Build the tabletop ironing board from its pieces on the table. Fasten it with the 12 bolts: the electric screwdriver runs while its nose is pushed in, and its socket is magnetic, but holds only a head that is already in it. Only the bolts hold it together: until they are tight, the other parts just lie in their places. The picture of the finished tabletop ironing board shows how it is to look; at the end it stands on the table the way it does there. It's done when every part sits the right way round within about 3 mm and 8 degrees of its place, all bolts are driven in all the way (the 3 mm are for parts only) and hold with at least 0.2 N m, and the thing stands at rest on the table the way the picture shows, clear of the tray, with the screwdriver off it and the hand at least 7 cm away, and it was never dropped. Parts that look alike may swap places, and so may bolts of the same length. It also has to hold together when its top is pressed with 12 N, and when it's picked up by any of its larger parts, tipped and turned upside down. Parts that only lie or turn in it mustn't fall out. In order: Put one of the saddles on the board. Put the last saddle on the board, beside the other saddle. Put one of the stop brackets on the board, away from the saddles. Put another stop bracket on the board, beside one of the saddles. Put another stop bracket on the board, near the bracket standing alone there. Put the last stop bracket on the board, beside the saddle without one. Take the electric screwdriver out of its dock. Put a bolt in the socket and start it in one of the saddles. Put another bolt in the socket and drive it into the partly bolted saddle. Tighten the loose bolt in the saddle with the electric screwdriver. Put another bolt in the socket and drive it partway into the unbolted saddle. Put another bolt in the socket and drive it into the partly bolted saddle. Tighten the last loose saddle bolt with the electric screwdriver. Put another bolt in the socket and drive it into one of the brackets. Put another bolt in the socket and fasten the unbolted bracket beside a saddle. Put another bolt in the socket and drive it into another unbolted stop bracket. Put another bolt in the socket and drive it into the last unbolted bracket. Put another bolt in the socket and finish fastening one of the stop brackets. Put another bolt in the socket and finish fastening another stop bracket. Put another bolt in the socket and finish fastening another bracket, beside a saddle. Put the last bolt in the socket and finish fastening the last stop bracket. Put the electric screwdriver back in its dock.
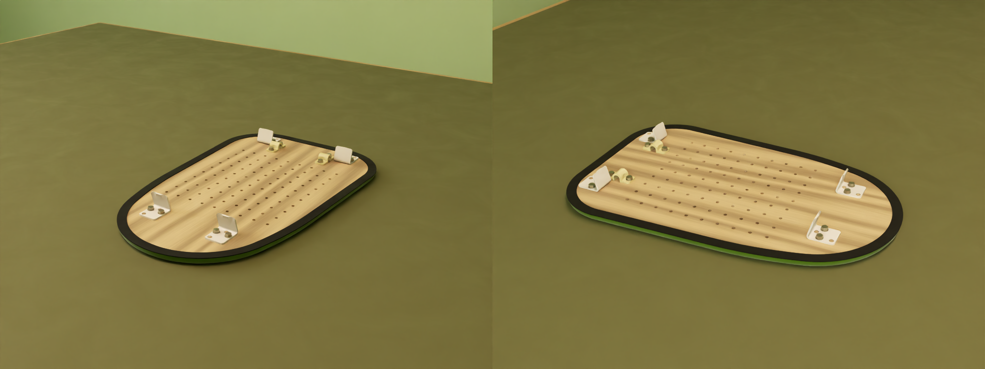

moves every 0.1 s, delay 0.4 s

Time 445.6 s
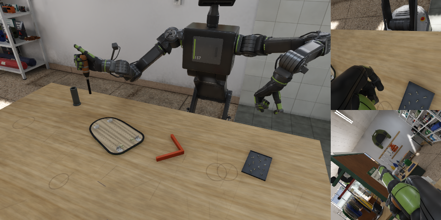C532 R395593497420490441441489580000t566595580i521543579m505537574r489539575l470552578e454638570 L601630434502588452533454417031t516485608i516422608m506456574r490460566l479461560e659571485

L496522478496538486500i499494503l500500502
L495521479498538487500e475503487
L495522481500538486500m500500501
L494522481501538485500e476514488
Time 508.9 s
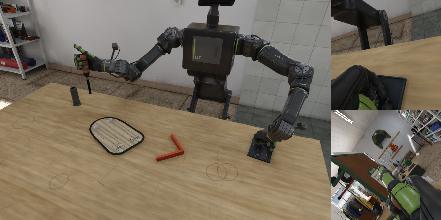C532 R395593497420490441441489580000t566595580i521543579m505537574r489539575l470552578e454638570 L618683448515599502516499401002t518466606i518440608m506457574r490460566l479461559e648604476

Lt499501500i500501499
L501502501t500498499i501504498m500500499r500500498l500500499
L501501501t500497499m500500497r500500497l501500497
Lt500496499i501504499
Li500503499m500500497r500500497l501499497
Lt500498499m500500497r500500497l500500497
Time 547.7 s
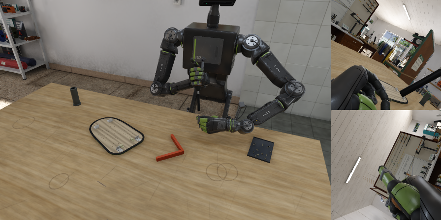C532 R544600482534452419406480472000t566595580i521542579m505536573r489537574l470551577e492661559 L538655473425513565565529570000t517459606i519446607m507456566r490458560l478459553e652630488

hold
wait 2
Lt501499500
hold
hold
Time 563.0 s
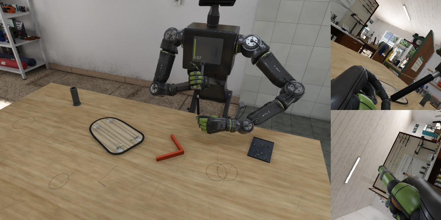C532 R543604481533452419406480473000t566595580i521542578m505536572r489537574l470551577e492661559 L538655473425513565565529570000t518460606i519447607m507456566r490458560l478459553e652630488

hold
hold
hold
hold
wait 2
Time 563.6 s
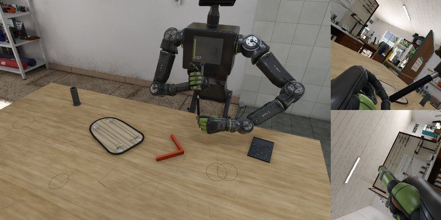C532 R543604481533452419406481473000t566595580i521542578m505536572r489537574l470551577e492661559 L538655473425513565565529570000t518460606i519447607m507456566r490458560l478459553e652630488

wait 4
L500498502500498501500
L500498502500492504500
L500498502499489506500
R500499502 L500499502499490505500
Rm500501495 L500499502500496502500e502504505
L499498501501506497500
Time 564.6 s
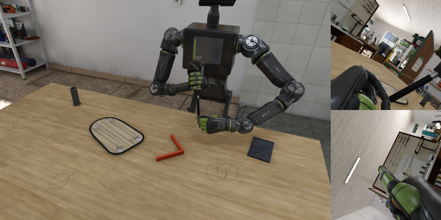C532 R543604480533452419406481473000t566595580i521542578m505536572r489537574l470551577e492661559 L538654474423512563563529572000t518460606i519446608m507456566r490458560l478459553e653632490

L498498499501513493500
Rr500500496 L498498499501516492500
L499498500501516492500
L500498501500513493500
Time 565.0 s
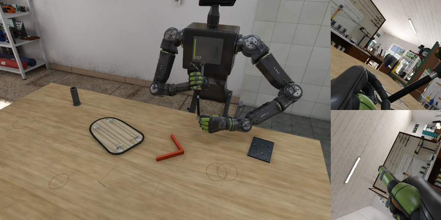C532 R544604481533452419406480473000t566595580i521542578m505535572r489537574l470551577e492661559 L538654474417508555555532577000t518460606i519446608m507456566r490458560l478459553e654634492

L500499501500508495500
L500501500500504498500i501503498
L500503499500499500500
L500504499499494502500
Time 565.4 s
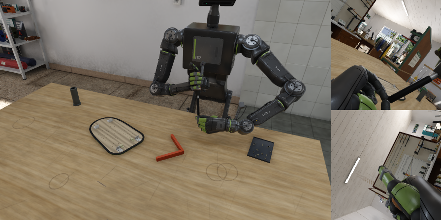C532 R543604480533452419406480473000t566595580i521542578m505535572r489537574l470551577e492661559 L538654474433516572574524563000t517460606i519446608m507456566r490458560l478459553e649624483

L501504498499491504500
L501504498499490505500i500502499
L500504499499491505500
L500503500
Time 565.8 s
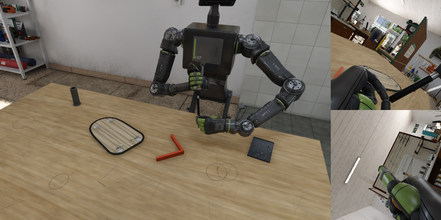C532 R544604481533452419406480473000t566595580i521542578m505535572r489537573l470551577e492661559 L538656473435517574576522561000t518460606i519447607m507455566r490458560l478459553e648625483

L499500501
hold
hold
L500499502
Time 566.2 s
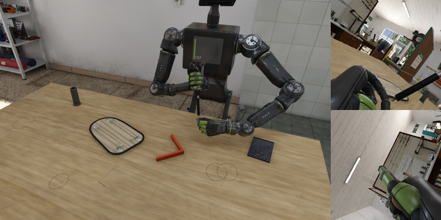C532 R544604481533452419406480473000t566595580i521542578m505535572r489537573l470551577e492661559 L538657472425513565566528570000t518459606i519448607m507455566r490458560l478459553e650630487

hold
hold
hold
hold
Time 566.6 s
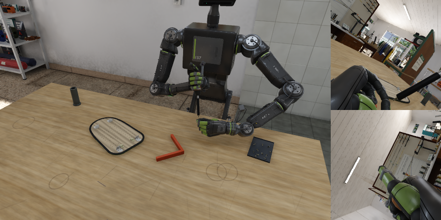C532 R543604481533452419406480473000t566595580i521542578m505535572r489537573l470551577e492661559 L538658472425513565566528570000t518459606i519448607m507455566r490458560l478459553e650630487

hold
hold
hold
hold
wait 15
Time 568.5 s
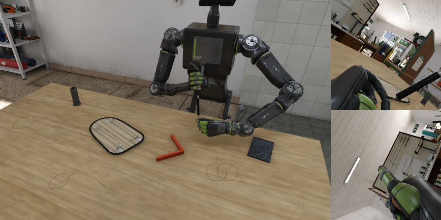C532 R544604481533452419406480473000t566595580i521542578m505535572r489537573l470551577e492661559 L538658472425513565566528570000t518459606i519448607m507455566r490458560l478459553e650630487

hold
hold
hold
hold
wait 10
